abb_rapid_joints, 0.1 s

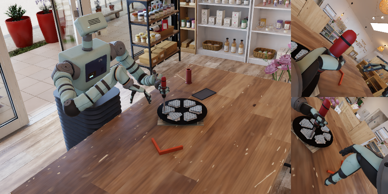R joints 71 49 -36 110 94 -101 60, 542 -100 217, 1 0 -100, 82 57 1, 81, tips 13 -11 103, 18 87 105, 3 89 105. L joints 28 28 -15 113 61 -35 88, 553 67 190, 18 -98 0, -98 -17 9, 0, tips 29 -53 87, 17 -30 58, 4 -30 57. Torso joints 184. Base. Camera 1442 -1170 1007, -55 68 -48, 80 60 -7
T_ROB_R: MoveAbsJ [71.3,49.4,-35.8,110.0,94.2,-100.9,60.3], vmax, fine, tool0;
T_ROB_R: g_MoveTo 80.6;
T_ROB_R: Set_thumb [13.0,-10.5,103.0];
T_ROB_R: Set_index [17.6,87.4,104.8];
T_ROB_R: Set_middle [3.1,89.1,105.3];
T_ROB_L: MoveAbsJ [27.9,28.1,-15.3,112.8,60.6,-35.2,88.3], vmax, fine, tool0;
T_ROB_L: g_MoveTo 0.0;
T_ROB_L: Set_thumb [29.4,-53.0,86.8];
T_ROB_L: Set_index [16.6,-30.3,58.3];
T_ROB_L: Set_middle [4.4,-29.9,57.4];
Set_torso [183.8];
Set_base [0.0,0.0,0.0];

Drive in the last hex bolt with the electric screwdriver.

T_ROB_R: Set_thumb [13.2,-10.6,103.0];
T_ROB_R: Set_index [17.6,88.8,104.0];
T_ROB_R: Set_middle [3.1,89.3,105.2];
T_ROB_L: MoveAbsJ [27.9,28.1,-15.2,112.9,60.5,-35.5,88.5], vmax, fine, tool0;
T_ROB_L: Set_thumb [28.4,-55.5,85.5];
T_ROB_L: Set_index [17.8,-38.3,47.3];
T_ROB_L: Set_middle [4.8,-38.2,48.7];
Set_base [0.2,-0.2,0.0];
